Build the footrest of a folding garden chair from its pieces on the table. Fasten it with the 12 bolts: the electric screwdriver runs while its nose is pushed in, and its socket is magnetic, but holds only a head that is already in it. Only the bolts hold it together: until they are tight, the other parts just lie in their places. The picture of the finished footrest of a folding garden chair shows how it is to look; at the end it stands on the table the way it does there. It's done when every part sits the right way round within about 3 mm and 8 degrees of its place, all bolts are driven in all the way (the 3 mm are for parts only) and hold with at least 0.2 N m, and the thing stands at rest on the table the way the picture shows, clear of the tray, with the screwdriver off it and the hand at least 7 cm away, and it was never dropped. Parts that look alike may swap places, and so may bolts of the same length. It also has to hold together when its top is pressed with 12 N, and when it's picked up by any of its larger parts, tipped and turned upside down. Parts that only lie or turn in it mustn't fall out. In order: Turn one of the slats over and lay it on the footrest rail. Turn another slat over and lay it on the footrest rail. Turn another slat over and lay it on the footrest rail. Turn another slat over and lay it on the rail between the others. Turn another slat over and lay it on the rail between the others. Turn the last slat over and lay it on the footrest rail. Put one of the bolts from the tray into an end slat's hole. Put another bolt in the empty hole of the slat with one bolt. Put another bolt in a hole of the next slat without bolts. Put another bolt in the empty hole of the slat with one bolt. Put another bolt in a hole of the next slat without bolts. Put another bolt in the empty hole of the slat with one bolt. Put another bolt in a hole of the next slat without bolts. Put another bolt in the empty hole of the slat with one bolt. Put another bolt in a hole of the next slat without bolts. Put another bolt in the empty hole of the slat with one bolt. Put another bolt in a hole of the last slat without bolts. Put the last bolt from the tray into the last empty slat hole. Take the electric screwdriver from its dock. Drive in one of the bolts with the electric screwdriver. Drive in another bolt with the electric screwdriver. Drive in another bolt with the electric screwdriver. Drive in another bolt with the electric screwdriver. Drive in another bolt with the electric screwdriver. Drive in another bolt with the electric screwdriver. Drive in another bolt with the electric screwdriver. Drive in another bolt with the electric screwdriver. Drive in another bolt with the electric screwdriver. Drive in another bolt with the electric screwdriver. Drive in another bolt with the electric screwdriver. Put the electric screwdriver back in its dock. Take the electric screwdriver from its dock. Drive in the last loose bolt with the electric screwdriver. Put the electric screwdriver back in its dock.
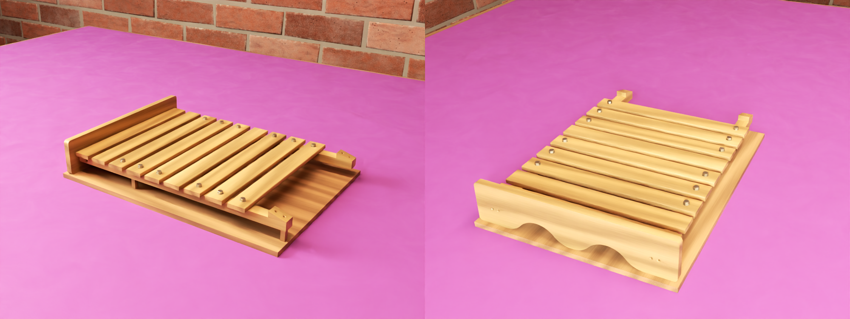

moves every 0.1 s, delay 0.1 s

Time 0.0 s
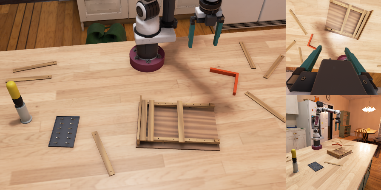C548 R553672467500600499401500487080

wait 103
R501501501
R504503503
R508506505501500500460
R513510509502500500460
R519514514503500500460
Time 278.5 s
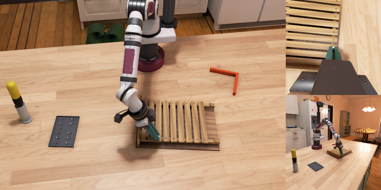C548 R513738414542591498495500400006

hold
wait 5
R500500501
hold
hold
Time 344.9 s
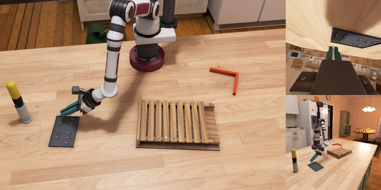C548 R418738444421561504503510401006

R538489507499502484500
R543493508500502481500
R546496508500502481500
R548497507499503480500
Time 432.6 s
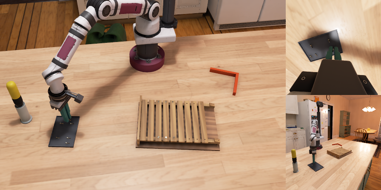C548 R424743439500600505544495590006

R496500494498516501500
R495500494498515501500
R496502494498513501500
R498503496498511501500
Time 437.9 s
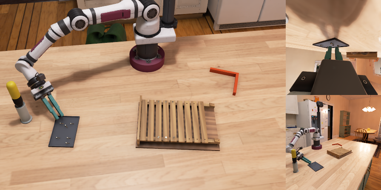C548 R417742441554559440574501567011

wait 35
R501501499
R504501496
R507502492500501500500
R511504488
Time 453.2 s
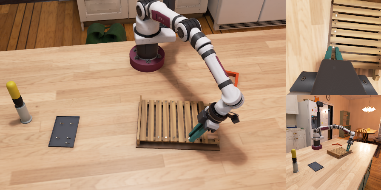C548 R543738413457590502505500600011

R501493500
R501490500
R502490500
R502492500
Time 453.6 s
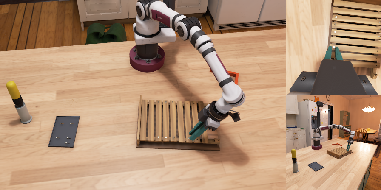C548 R543735413457590502505500600011

R501495500
hold
R500499500
hold
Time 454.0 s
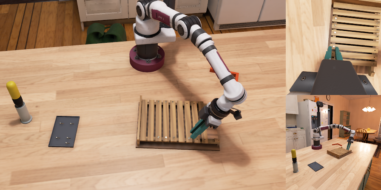C548 R544733413457590502505500600011

hold
hold
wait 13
R499500500
R495500500
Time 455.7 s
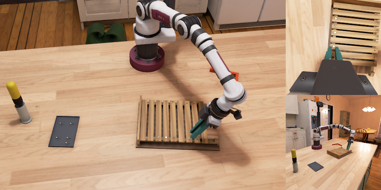C548 R544733413457590502505500600011

R489499500
R481499501500500499500
R473498502
R464497503500500498500
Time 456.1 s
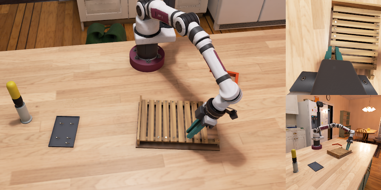C548 R539733413458591502505500600011

R458497503500499496500
R454498503500499495500
R452498503500500495500
R451497502500500495500
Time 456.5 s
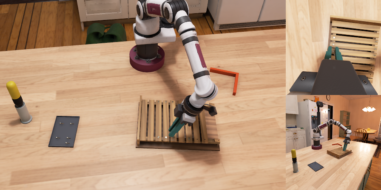C548 R521732414463593501503500600011

R451498502501499495500
R451498501501499495500
R451498501500500495500
R451499503500499495500
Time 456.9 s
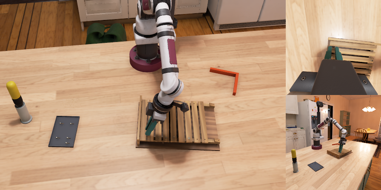C548 R500731415471596501503499600011

R451498504500499495500
R451498504500500495500
R451497503500500495500
R451497503500499495500
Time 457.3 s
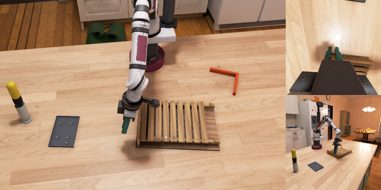C548 R479730417480598501502500600011

R451498503500499495500
R451498503500499495500
R451498502500499495500
R450499501500499496500
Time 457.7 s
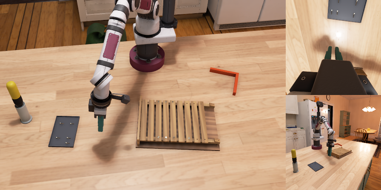C548 R457729419489599501501500600011

R451500501500500496500
R455502502500500496500
R461506502499499497500
R468512502
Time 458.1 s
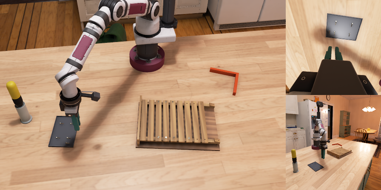C548 R436729420497600501500499600011

R476515501500500500500
R485516500
R492515499
R496512499
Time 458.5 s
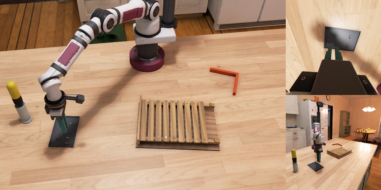C548 R426735421499600501499499600011

R498507499
R499503499
hold
hold
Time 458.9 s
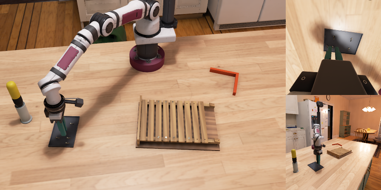C548 R424738421499600500499500600011

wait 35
R500501500
R501505500
R502509500500501500500
R502514499500502500500
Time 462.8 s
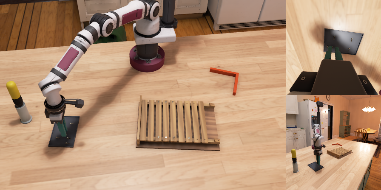C548 R425740421498600500500500600011

R502517499500502500500
R502515500
R502510500
R501507500
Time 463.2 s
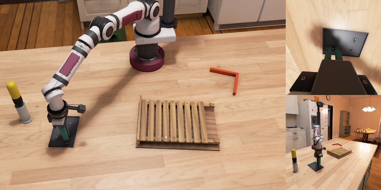C548 R426746421498600500502500600011

R500505500500500500497
hold
hold
hold
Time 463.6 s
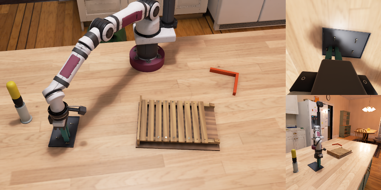C548 R426748421498600500502500600006

R500500500500500500497
hold
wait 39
R500499500
R500495500
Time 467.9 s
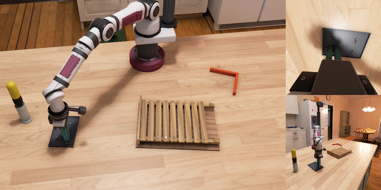C548 R426748421498600500502500600006

R500493500500501500500
R500494500500504500500
R500495500500508500500
R501496501500511500500
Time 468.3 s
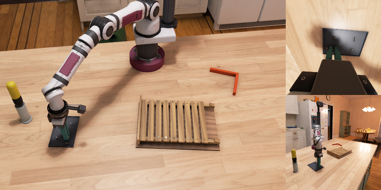C548 R426745421498600500506500600006

R501497502500513500500
R501498503500515500500
R501499504500517500500
R502500505500518500500
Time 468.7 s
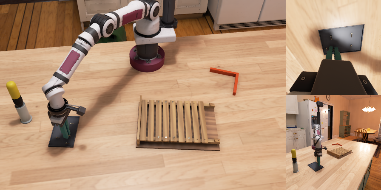C548 R426744422498600501527500596006

R501500505500517500500
R501500505500517500500
R501500505500517500500
R502500505500515499500
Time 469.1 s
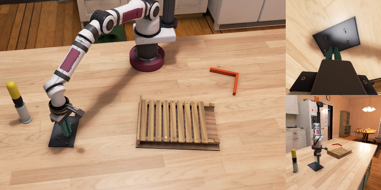C548 R427744424498600501552500586006

R501500504500513500500
R500501503500512500500
R500502501500510500500
R500504501500507500500
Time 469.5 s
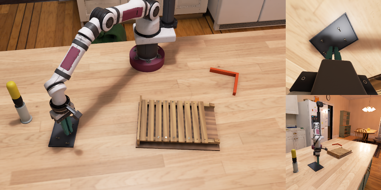C548 R427744425499600501567500574006

R501505500500505500500
R501505500
R500505500
R500505501
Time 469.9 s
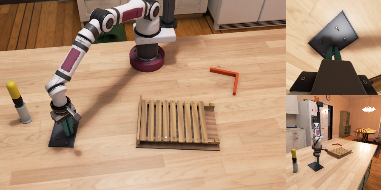C548 R428747425499600501572500569006

R500503500500500500505
R500501500
hold
hold
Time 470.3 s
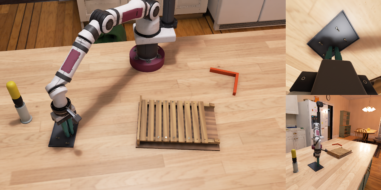C548 R428748425499600501572500569011

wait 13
R500498500
R500494500
R500490500498500498500
R500489499495500495500
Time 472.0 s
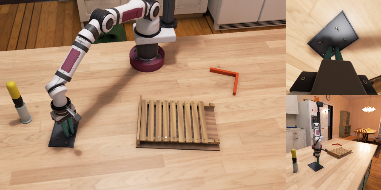C548 R427746425499600501572500569011

R499490500492500492500
R498491502490500489500
R496492503488500488500
R495495504487500488500
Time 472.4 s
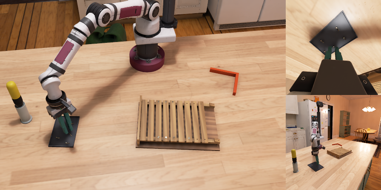C548 R427742425510599490572500569011

R495496505486500487500
R495495506486500486500
R495495506487500487500
R494496506488500488500
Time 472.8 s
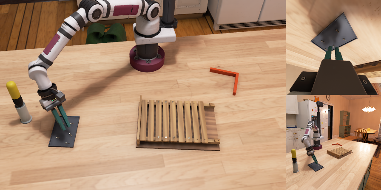C548 R425740428528591470572501569011

R494496505489500489500
R495496505490500490500
R497499504491500492500
R499503502493500493500
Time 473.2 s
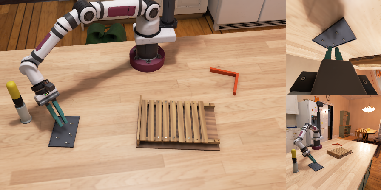C548 R423738430542579455572501569011

R500505500496500495500
R501506499498500498500
R502505499499500499500
hold
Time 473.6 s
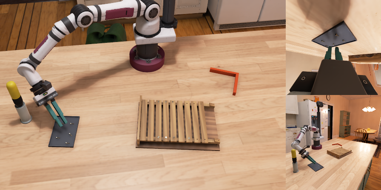C548 R423739430548572450572501569011

hold
hold
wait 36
R501501499
R502501498498500499500
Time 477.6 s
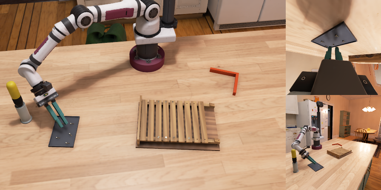C548 R423740430548572449572501569011

R504502496496500497500
R506504494495500495500
R508507491494501494500
R509508491494501494500
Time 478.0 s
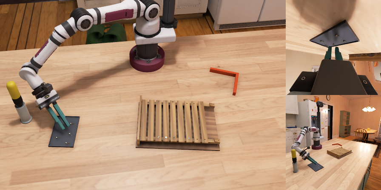C548 R425741428552566445572501569011

R509508492495501495500
R507508494497500497500
R504507496498500498500
R502505498499500499497
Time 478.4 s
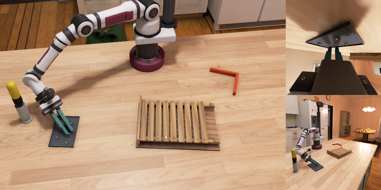C548 R429745424555559441573500569011

R500503499
R500502500
R500501500500500500497
hold
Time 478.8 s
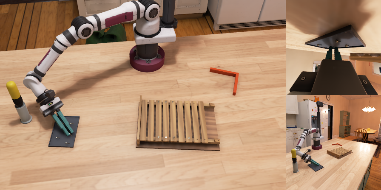C548 R429746424556558441573500569006

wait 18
R500499500
R500495500
R501489501501500500500
R505483503502499500500
